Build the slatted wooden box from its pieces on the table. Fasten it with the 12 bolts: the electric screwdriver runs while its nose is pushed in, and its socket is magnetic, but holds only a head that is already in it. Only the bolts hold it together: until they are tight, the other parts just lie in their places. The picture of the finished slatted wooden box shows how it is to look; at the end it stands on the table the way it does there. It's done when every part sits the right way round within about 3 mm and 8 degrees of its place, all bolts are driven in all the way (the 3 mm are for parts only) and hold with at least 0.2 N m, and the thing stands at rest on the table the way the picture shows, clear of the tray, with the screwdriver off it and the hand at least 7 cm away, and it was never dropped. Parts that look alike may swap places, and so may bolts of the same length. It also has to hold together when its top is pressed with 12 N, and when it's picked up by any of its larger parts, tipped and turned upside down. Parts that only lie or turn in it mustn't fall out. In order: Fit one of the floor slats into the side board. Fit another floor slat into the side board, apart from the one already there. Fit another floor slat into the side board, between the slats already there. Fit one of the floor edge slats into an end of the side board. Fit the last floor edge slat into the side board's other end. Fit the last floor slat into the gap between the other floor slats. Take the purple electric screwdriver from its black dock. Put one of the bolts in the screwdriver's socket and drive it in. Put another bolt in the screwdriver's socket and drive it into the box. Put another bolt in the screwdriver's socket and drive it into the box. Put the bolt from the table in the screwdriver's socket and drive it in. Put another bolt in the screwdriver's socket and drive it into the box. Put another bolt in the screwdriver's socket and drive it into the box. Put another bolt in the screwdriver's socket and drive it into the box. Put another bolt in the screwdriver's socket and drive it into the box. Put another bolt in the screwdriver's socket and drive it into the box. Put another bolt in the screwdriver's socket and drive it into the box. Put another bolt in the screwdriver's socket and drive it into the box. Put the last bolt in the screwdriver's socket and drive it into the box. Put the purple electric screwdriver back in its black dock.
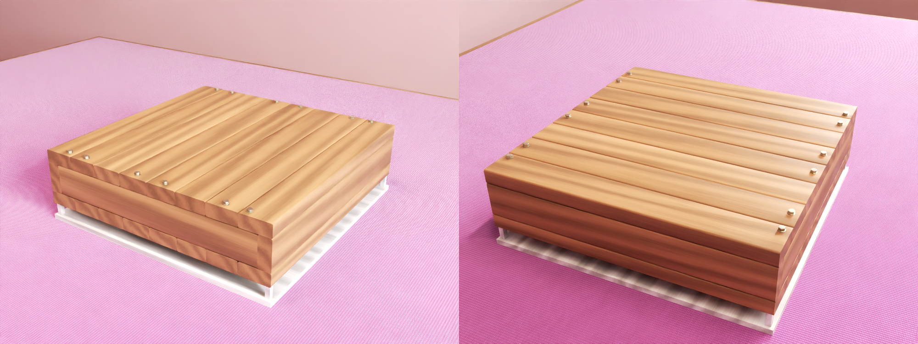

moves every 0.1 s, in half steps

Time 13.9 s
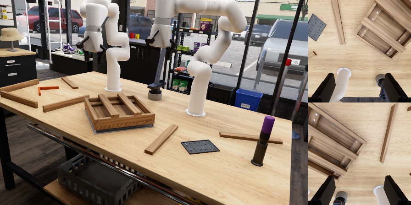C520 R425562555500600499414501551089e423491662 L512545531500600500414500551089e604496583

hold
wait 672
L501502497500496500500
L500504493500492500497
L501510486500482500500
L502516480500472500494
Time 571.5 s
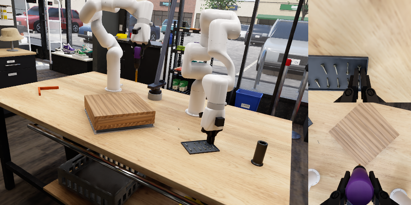C520 R484546572490593465405501530036e400499653 L578626481502600494594500534005e577492557

R560474438498494501500
R566480436499494498500e583472475 L497504499
R567486433499494498500 L495502503
R566492436497494499500 L493502504
R567498441497494499500 L493502504
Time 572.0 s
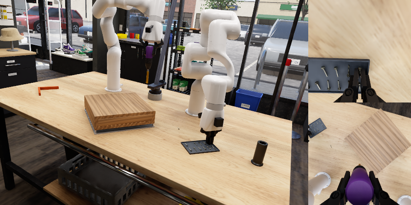C520 R501543556491593465403500525036e424492648 L577627482502600494594500534005e577492556

R567498441499494498500 L497500502501500502500
R561498439499494498500 L497500502504500502500
R556500442497494499500 L498500501507500503500
R544500450497496499500 L499500498505500501500
R533500459 L502502499504500500500
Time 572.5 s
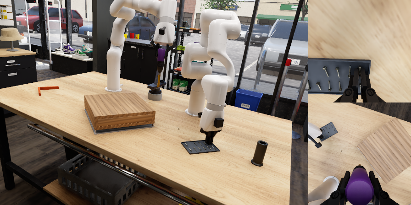C520 R515543542493593464402500520036e453493648 L577627482501600497594500534005e577493556

R520498471499498498500
R513498483e528510497
hold
hold
hold
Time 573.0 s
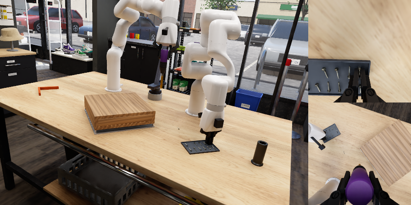C520 R518543539494593464402501519036e460496647 L577627482501600498594500534005e577493555

R497498499
hold
hold
R500498500
hold
L500500500501500502495
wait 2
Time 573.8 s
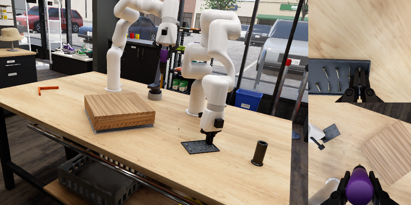C520 R518543539494593464402501520036e460496647 L577627482500600498594500534002e577493555

hold
hold
hold
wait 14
L500496500
L500490500
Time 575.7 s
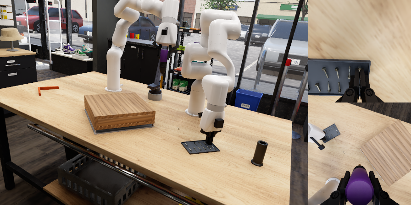C520 R518543539494593464402501520036e460496647 L577627482500600498594500534002e577493555

L498480501501498502500
L495470503503496505500
L491456508507492512500
L483448518511490519500
L472442531517484527500
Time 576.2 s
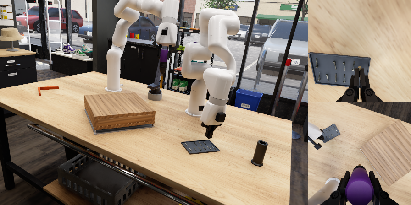C520 R518543539494593464402501520036e460496647 L575618484493600502592506539002e577491563

L463438543524480535500
L455442553529478541500
L446450566533476546500
L442460570535474546500
L439466570537476545500
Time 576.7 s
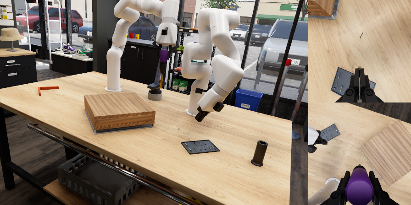C520 R518543539494593464402501520036e460496647 L563605499457588520576523560002e577490574

L436470572541478545500
L436476572543480544500
L434478576546480545500
L435478570546482540500
L430478570547486539500
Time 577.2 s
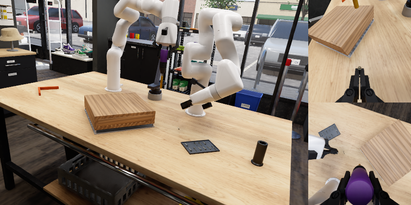C520 R518543539494593464402501520036e460496647 L548598515427559535556523579002e578490571

L428480570547488539500
L430484566543490537500
L435488558540492532500
L441494545532496525500
L446498538526498519500
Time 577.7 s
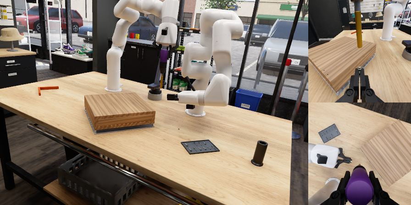C520 R518543539494593464402501520036e460496647 L529594532411517543545504589002e579492559

L456500527516498511500
L466502521509498506500
L477502512
L486502508
L493502504
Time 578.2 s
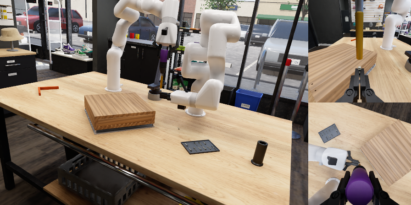C520 R518543539494593464402501520036e460496647 L521594537410508543543500590002e578493554

hold
hold
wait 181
R500502500
R500508500
R498514501
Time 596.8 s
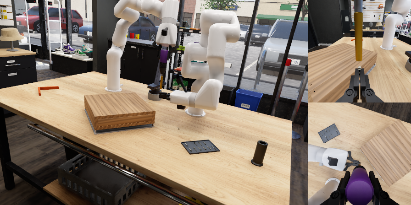C520 R518544539494593464402501520036e460496647 L520594537410508543543500590002e577493554

R499518503
R499518503
R502514503 L500498500
R501508502
R500506500
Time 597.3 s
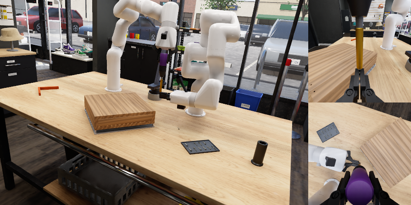C520 R518548539494593464402501520036e460495648 L520594537410508543543500590002e577493555

R500508500
R500508500
R500508500
R500508500
R500510500
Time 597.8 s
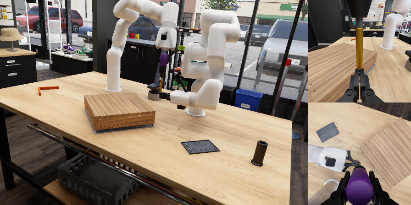C520 R518549539494593464402501520036e460495648 L520594537410509543543500590002e577493555

hold
R498512501
hold
R500512500
hold
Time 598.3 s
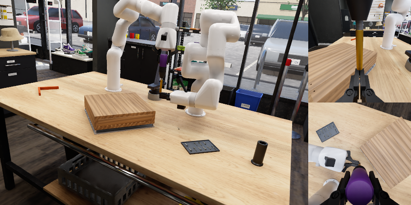C520 R518549539494593464402501520036e460495648 L520594537410509543544500590002e577493555

R502510499
R500512500
R500510500
R498504501
R498502501
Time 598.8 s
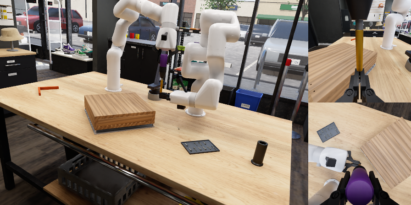C520 R518549539494593463402502519036e460495648 L520594537410509543544500590002e577493555

R498500501
R500500500
hold
hold
hold
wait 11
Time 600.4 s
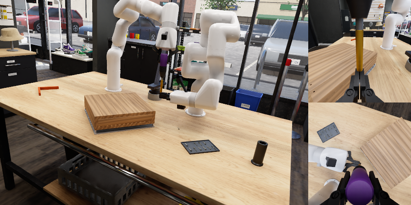C520 R518549539494593463402502520036e460495648 L520594537410508543543500590001e577493555

hold
hold
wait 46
L502498499500500500514
L500500500500500500504
hold
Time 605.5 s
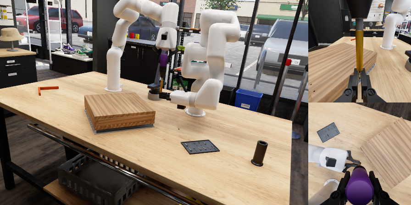C520 R518549539494593464402502520036e460495648 L520594537410509543543500590011e577493555

hold
hold
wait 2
R500498500 L503498498
R498494501 L509498495
R495490503 L518500487497500499500
